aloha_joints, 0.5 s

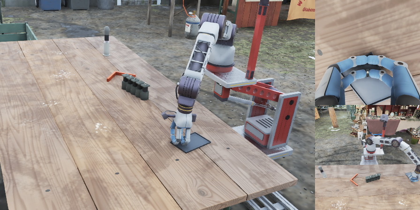R joints -44 67 55 -5 55 152, 846 514 767, 8 -2 -100, -25 -97 0, 0, tips 18 -6 130, 18 6 129, -18 11 131, -18 -11 131. Torso joints 380. Base. Camera 1531 1578 1544, -43 -79 -44, -89 44 7
[-0.774, 1.175, 0.965, -0.091, 0.962, 2.649, 0.00, 0.018, -0.006, 0.130, 0.018, 0.006, 0.129, -0.018, 0.011, 0.131, -0.018, -0.011, 0.131, 0.380, 0.000, 0.000, 0.000]

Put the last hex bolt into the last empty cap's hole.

[-0.773, 1.145, 0.968, -0.090, 0.988, 2.645, 0.00, 0.018, -0.005, 0.129, 0.018, 0.003, 0.128, -0.018, 0.004, 0.128, -0.018, -0.003, 0.127, 0.380, 0.000, 0.000, 0.000]
